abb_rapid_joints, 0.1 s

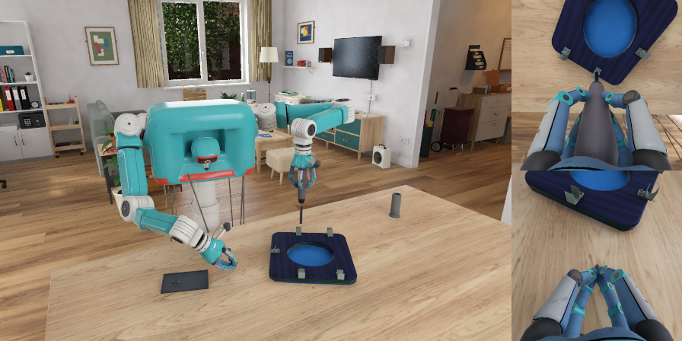R joints 32 5 -23 73 56 -77 68, 469 9 43, -1 69 -72, 77 -45 -44, 0, tips 0 -3 123, 4 0 123, 0 6 124, -6 0 124. L joints 64 83 -61 132 -87 85 29, 335 314 235, -1 0 -100, 82 -57 -1, 22, tips 0 17 122, 18 0 122, 0 -18 122, -17 0 122. Torso joints 475. Base. Camera 1446 -210 703, -91 28 -32, 30 95 -2
T_ROB_R: MoveAbsJ [32.4,4.5,-22.7,73.5,55.6,-76.7,67.7], vmax, fine, tool0;
T_ROB_R: g_MoveTo 0.0;
T_ROB_R: Set_thumb [0.0,-3.5,122.8];
T_ROB_R: Set_index [4.5,0.0,122.8];
T_ROB_R: Set_middle [0.0,5.7,123.8];
T_ROB_R: Set_ring [-6.3,0.0,123.8];
T_ROB_L: MoveAbsJ [64.1,83.3,-60.7,132.4,-86.8,85.4,28.9], vmax, fine, tool0;
T_ROB_L: g_MoveTo 21.8;
T_ROB_L: Set_thumb [0.0,17.4,122.2];
T_ROB_L: Set_index [17.9,0.0,122.3];
T_ROB_L: Set_middle [0.0,-17.8,122.4];
T_ROB_L: Set_ring [-17.3,0.0,122.3];
Set_torso [475.4];
Set_base [0.0,0.0,0.0];

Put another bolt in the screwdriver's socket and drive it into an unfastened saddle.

T_ROB_R: MoveAbsJ [32.4,4.6,-22.5,73.5,55.7,-76.7,67.7], vmax, fine, tool0;
T_ROB_R: Set_thumb [0.0,17.9,107.0];
T_ROB_R: Set_index [-25.3,0.0,97.0];
T_ROB_R: Set_middle [0.0,-26.3,96.7];
T_ROB_R: Set_ring [26.5,0.0,96.6];
T_ROB_L: MoveAbsJ [64.2,83.3,-60.6,132.4,-86.7,85.5,28.9], vmax, fine, tool0;
T_ROB_L: g_MoveTo 7.3;
T_ROB_L: Set_thumb [0.0,-12.6,99.2];
T_ROB_L: Set_index [-24.1,-4.0,83.3];
T_ROB_L: Set_middle [-1.0,25.1,79.4];
T_ROB_L: Set_ring [24.7,-3.0,81.3];
